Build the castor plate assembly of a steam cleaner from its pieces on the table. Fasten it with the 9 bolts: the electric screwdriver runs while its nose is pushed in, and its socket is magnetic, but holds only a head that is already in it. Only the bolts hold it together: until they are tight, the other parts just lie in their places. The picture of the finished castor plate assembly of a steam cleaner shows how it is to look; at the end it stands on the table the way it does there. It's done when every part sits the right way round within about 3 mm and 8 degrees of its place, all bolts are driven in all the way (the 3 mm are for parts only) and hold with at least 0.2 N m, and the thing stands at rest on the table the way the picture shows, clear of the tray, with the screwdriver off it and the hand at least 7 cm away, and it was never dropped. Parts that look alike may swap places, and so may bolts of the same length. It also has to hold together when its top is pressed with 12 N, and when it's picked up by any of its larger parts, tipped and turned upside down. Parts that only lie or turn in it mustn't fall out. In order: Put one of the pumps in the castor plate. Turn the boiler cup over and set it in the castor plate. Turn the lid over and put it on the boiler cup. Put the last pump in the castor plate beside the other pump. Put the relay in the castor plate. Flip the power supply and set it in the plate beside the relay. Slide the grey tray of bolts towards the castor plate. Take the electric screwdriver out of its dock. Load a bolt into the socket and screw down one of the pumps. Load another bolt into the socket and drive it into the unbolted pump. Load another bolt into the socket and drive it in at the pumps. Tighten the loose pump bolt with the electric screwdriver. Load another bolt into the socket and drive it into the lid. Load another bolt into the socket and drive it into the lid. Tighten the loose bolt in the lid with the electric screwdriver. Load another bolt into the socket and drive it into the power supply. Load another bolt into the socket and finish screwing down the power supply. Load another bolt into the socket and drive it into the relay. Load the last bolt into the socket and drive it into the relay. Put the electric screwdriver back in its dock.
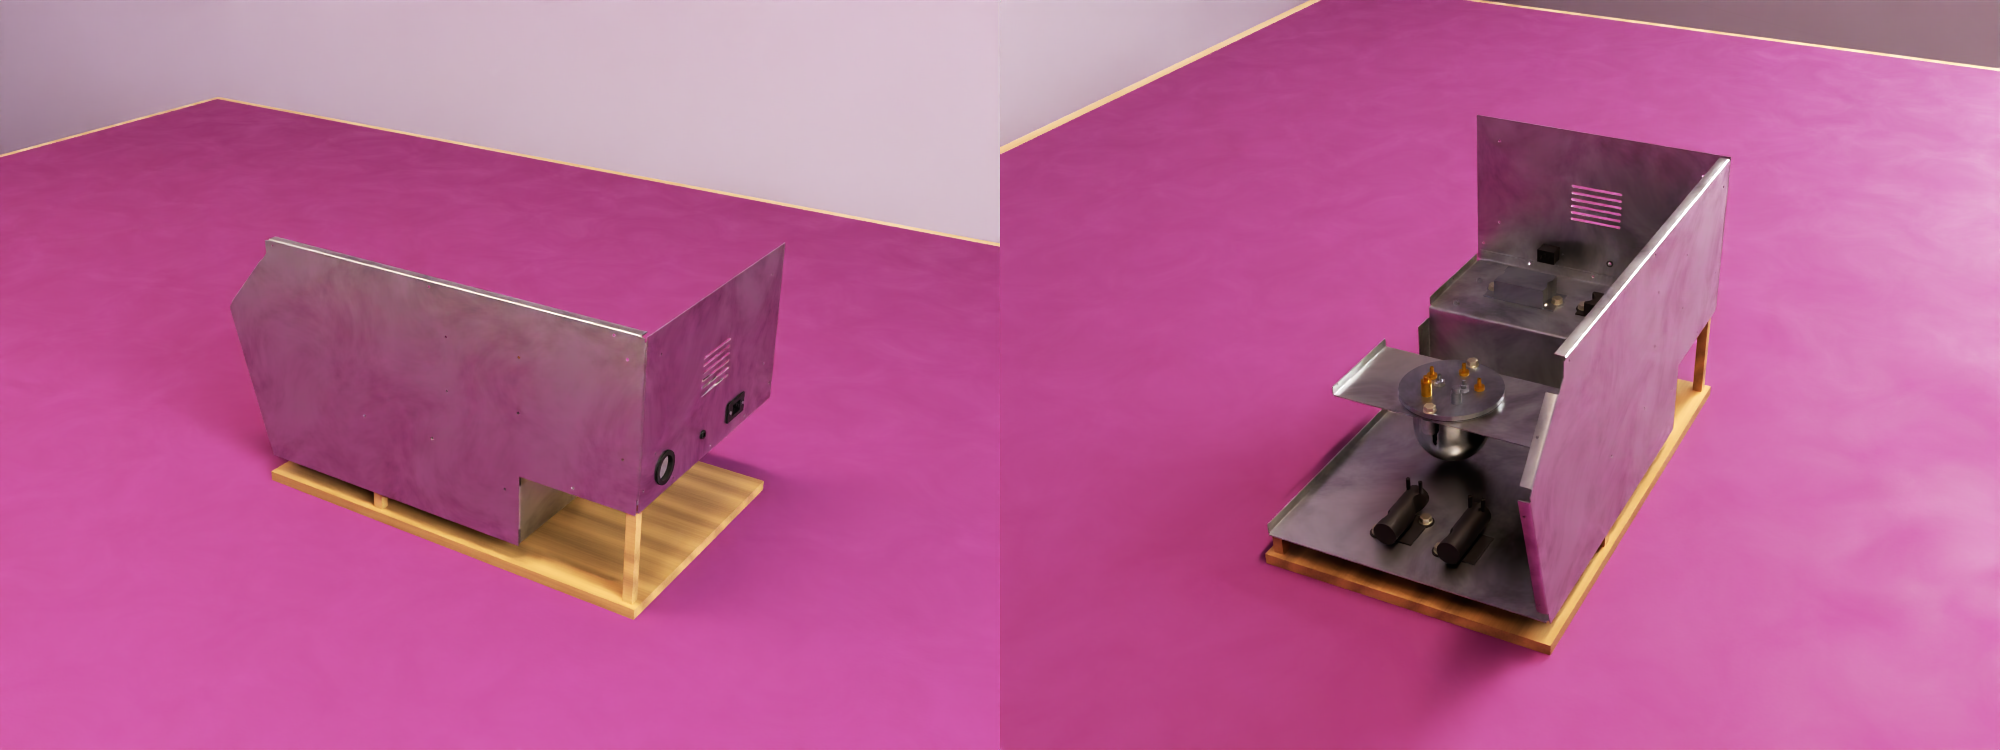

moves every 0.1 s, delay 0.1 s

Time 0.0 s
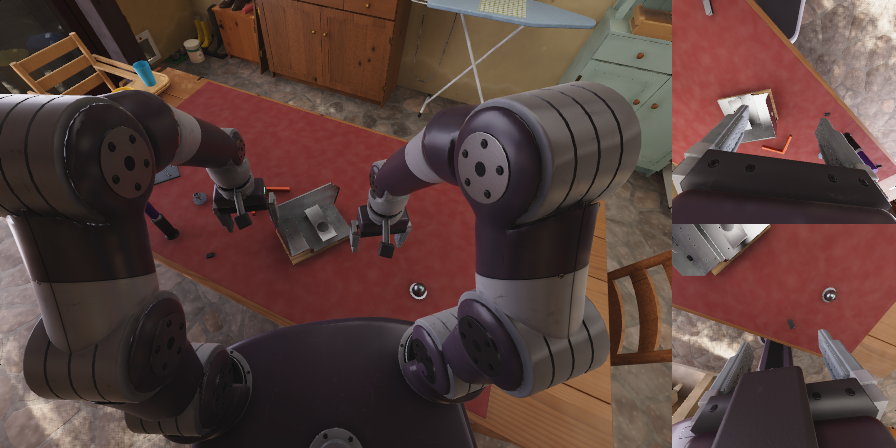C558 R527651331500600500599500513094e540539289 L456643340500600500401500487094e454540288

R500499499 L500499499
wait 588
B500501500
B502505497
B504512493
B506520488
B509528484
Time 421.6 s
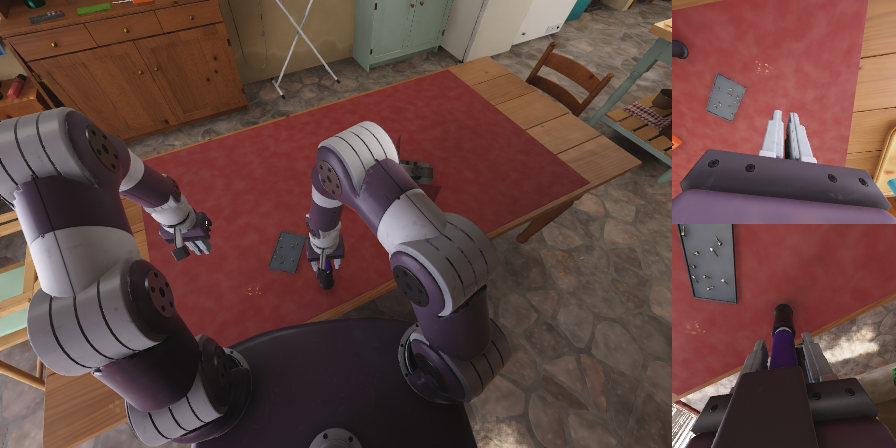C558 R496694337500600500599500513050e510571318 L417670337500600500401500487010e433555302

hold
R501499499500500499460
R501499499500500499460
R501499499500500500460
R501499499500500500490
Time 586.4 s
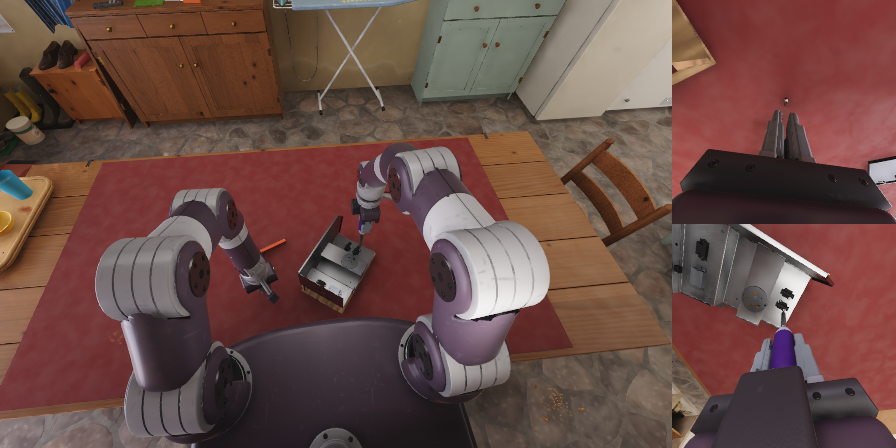C558 R525690368499600501487499599031e535582321 L446728332497600506412500453012e449601317

L499510497501494500496
L499516497501493500500
L499516498500494500500
L499514499
L500509500
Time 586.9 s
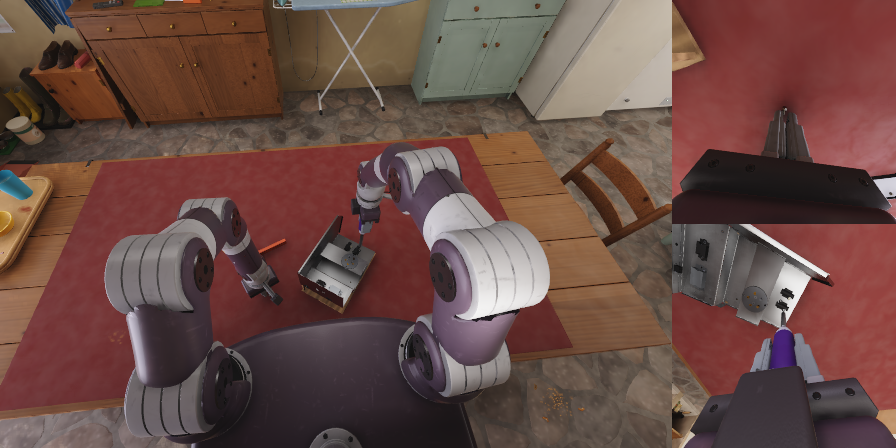C558 R525690368499600501487499599031e535582321 L446735331496600505417500445006e449608317

L500507500
hold
L500502500
L500502500501499500494
hold
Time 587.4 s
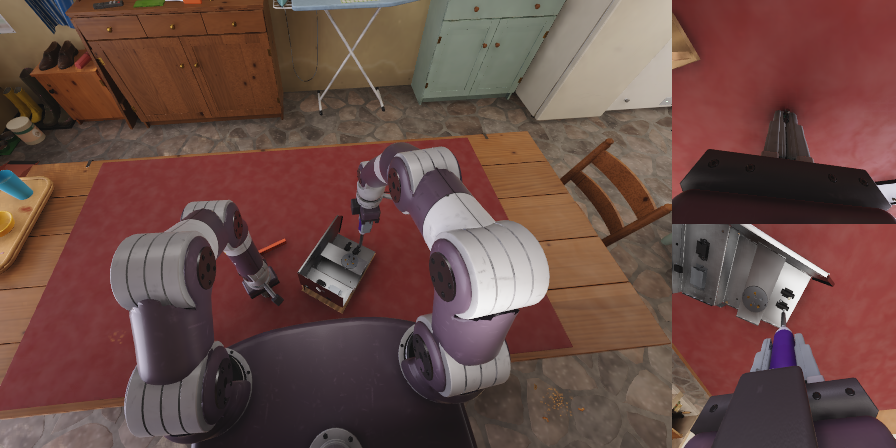C558 R525690369499600501487499599031e535583321 L446736331496600505417500444000e448610317

hold
L500502500
hold
hold
hold
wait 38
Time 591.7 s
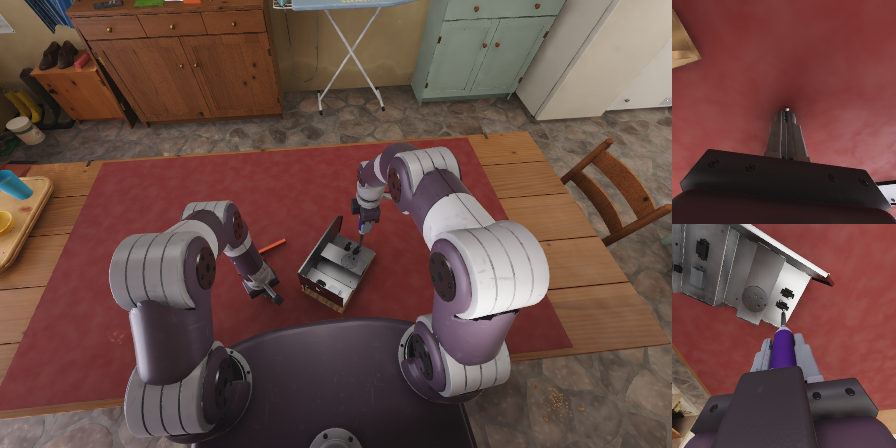C558 R525690368499600501487499599031e535583321 L446736331496600505417500444002e448610317

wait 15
R500494499 L500499499
R499489499 L500495499500499500500
R499478499 L500489498500496497500
R499469498 L500483498499491493500
R500459498 L500479497498485489500
R501453498 L501477495497480486500
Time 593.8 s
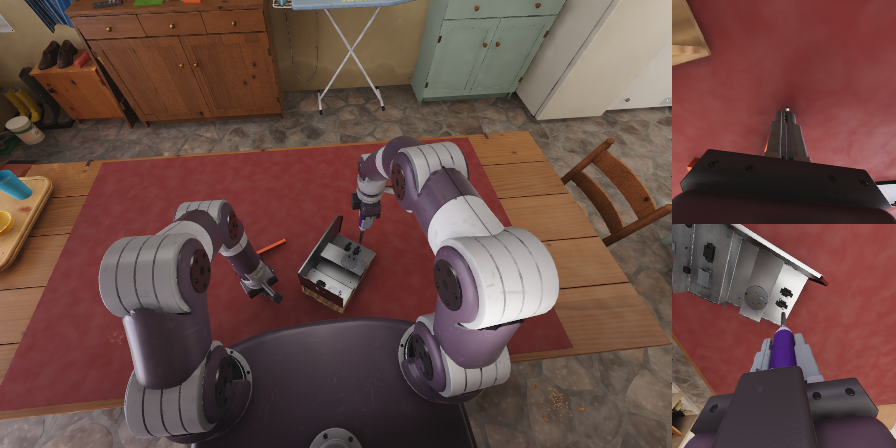C558 R525680368499600501487499599031e536574316 L446731331502600505423505437002e445604314

R500451498499501500500 L501477496496476483500
R497453497499503501500e501471490 L500478497495473480500
R491461494498508502500 L497479496494471479500
R486470490497512503500e498477495 L494480495492471479500
R482483485496517504500e496483496 L492484492490473479500
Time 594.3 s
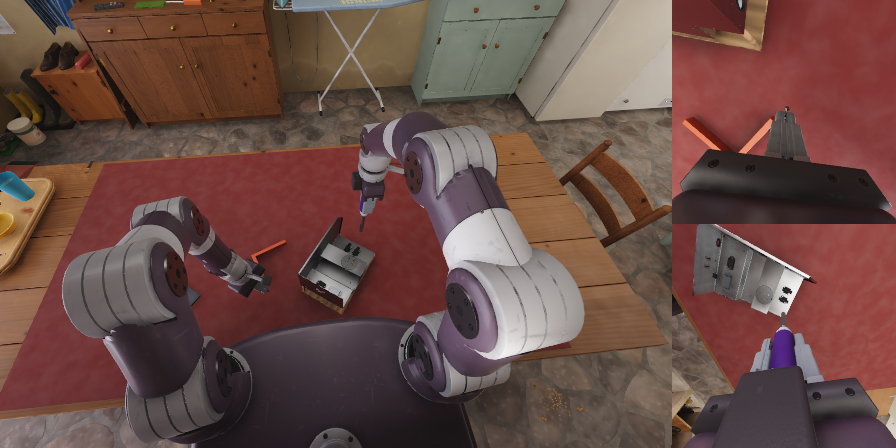C558 R523660367497600500495500600031e536564310 L445722329532595504463517408002e430601310

R479490483496522506500e496484498 L491485493489474479500
R476497481495525507500 L491488492489477481500
R474497482495526507500 L491489493490481485500
R473499482494526507500 L493492494493487489500
R473498482494526508500 L495494496496492493500
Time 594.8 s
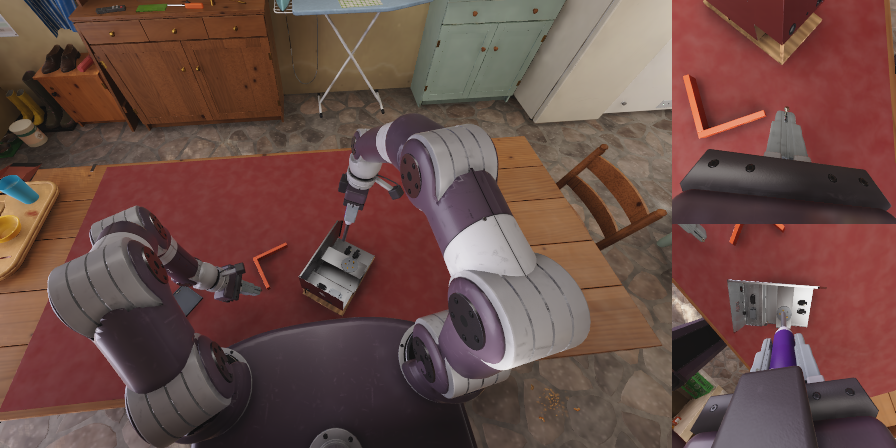C558 R511661358486599495535510593031e535563308 L441720326559581507507503400002e415607308

R473498482495526508500 L498497497498496496500
R475498481495526507500
R475499480493526507500
R474500481492525507500 L501499499500500501500
R474499482490525507500
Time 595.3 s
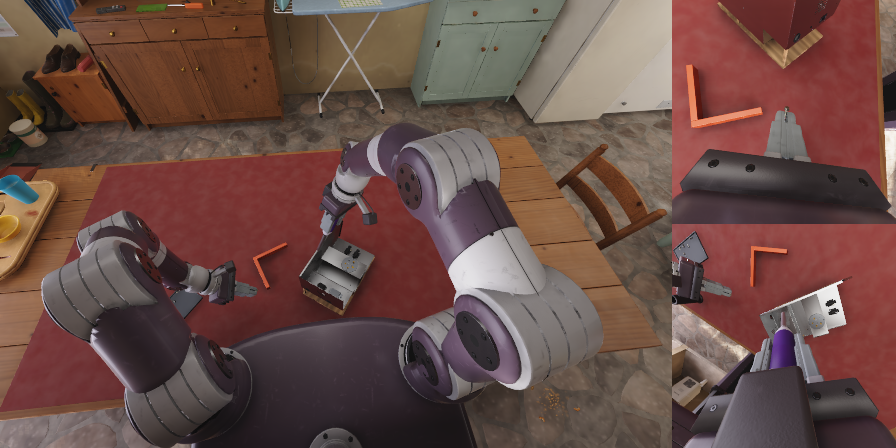C558 R497661349471596495571525566031e532561303 L440719326563577508513500401002e413607307

R474498482489524506500
R474498482488524506500
R474497481487524507500
R475496481487524507500
R475496481487523507500
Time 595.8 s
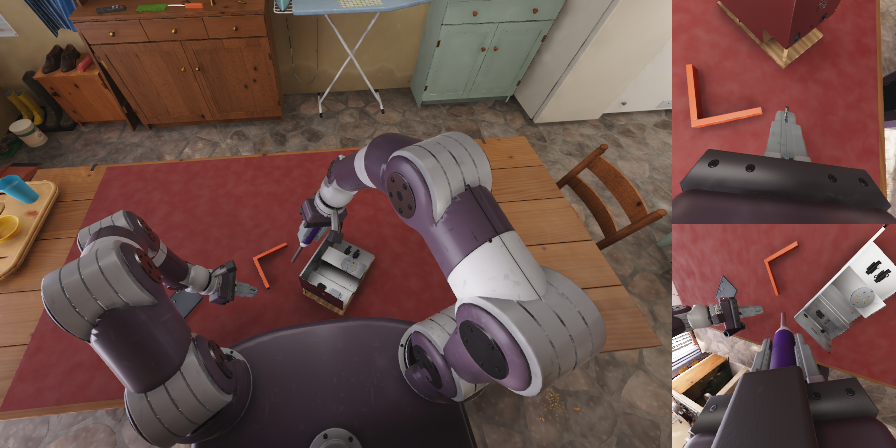C558 R483661340458590491587543523031e530561301 L440719325562578508513500401002e414607307

R475497481487523507500
R476499482487523506500
R478504484489521506500
R480510486490518505500
R486521490493514504500
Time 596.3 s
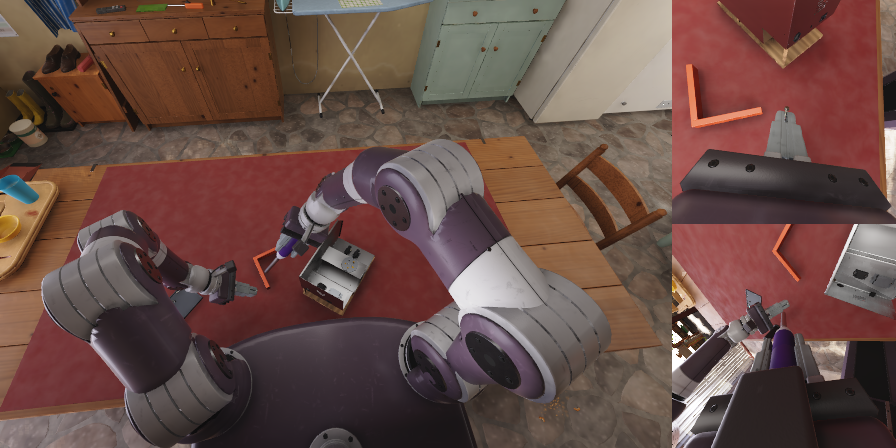C558 R470662331445583492583552479031e526563298 L440719326562578508513500401002e414607307

R492531493495509503500
R498535496498505502500e491525512
R501533499
R503526500
R503518498
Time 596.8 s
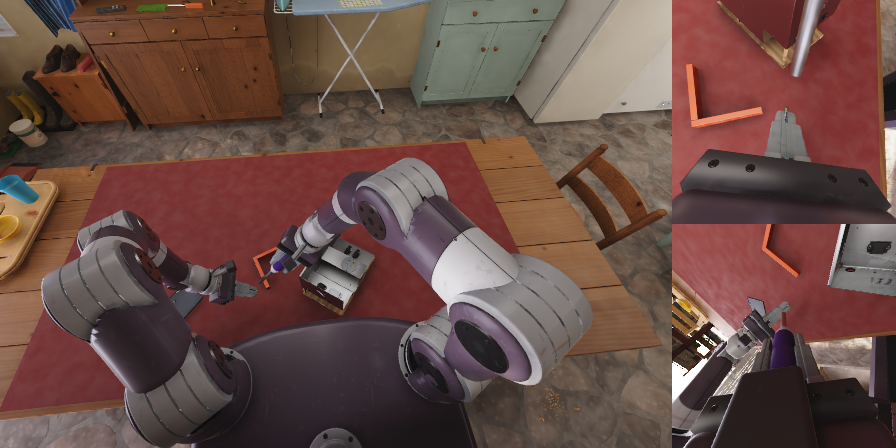C558 R467678329442581493578553466031e522574303 L440719326562578508513500401002e414607307

R502508498
hold
hold
hold
hold
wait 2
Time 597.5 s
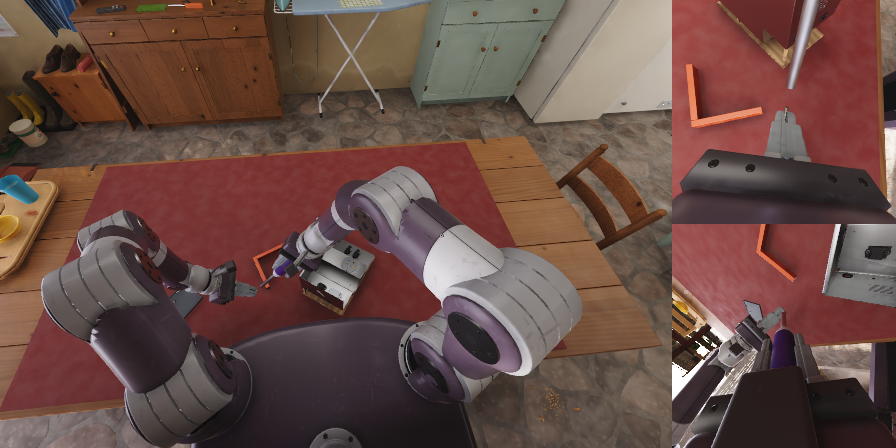C558 R467682329442581493578553466031e522576303 L440719326562578508513500401002e414607307

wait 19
R501500499
R500503499
R498506499
R495509498
R494511498
R494510498
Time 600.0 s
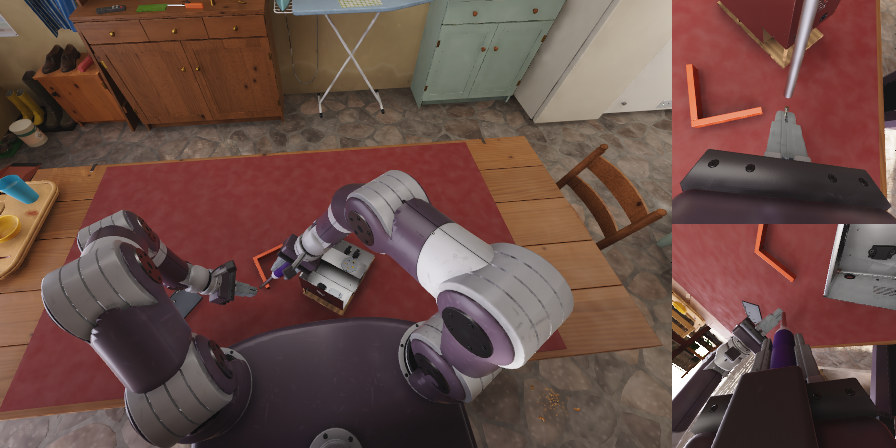C558 R465686329442581493578553466031e519580304 L440719326562578508513500401002e414607307

R494509499 L501498499
R495506499
R496505498
R497504498 L503498499
R497503499501499501500
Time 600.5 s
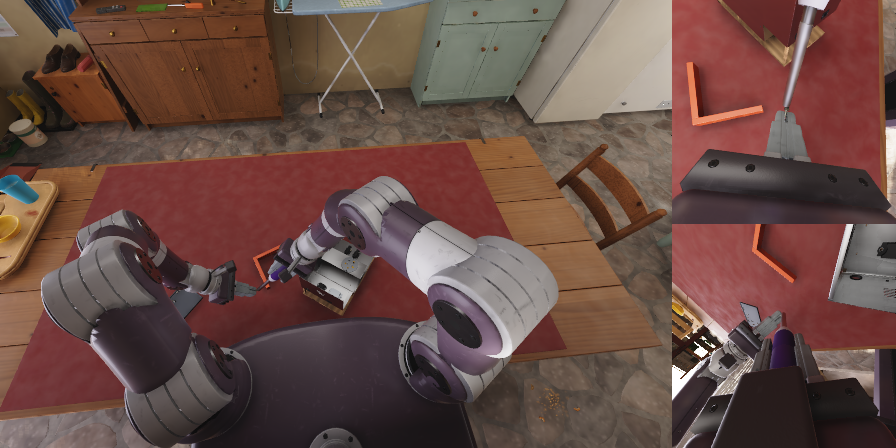C558 R462690328443582493578552466031e517583305 L439720326561579508513500401002e414607307

R497502500504495502500
R497499501507491504500 L503498499500500499500
R499496501508490504500
R499495500508489503500 L503500498
R499495499508489504500
